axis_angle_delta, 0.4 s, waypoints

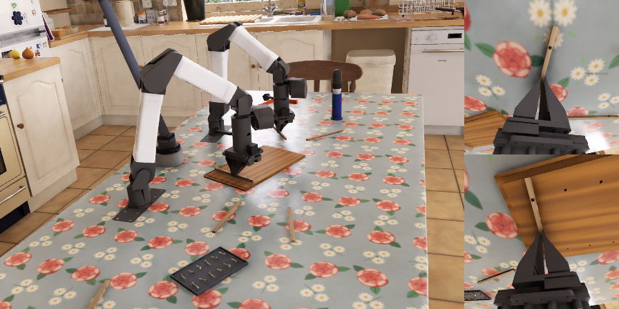R 274 -90 783, -1 0 -100, 39 92 -1, 5. L 303 342 772, 0 0 -100, 84 55 0, 5. Camera 767 -1321 1389, -34 86 -38, 94 34 -7

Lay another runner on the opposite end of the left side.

right position: -0.1 0.0 -0.3; rotation: -0.72 -0.67 -0.19 0.5; gripper: 0.2
left position: 0.0 0.0 0.0; rotation: -0.65 -0.73 -0.24 0.7; gripper: 0.1
